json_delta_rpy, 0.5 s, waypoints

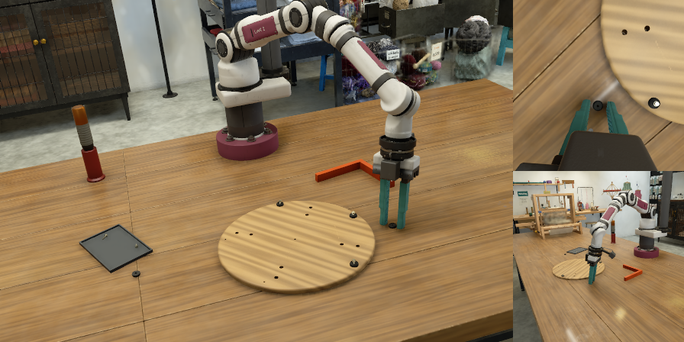R 516 173 13, 12 -12 -99, -75 -66 -1, 25. Camera 1395 -280 634, -88 19 -45, 25 96 -10

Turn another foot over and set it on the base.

{"arm": {"position": {"x": 0.6, "y": 0.2, "z": 0.2}, "rotation": {"roll": -3.6, "pitch": -3.4, "yaw": 0.1}, "grip": 0.16}}
